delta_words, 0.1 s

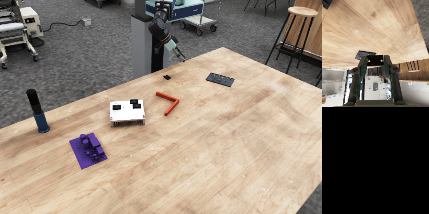R 148 624 1296, 66 75 -1, 1 0 100, 37. Base. Camera 723, 3 61 79, 100 -4 0

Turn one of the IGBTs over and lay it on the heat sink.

R left 6 up 20 near 35 tipaway 1 cw 13 tipleft 4 close 12
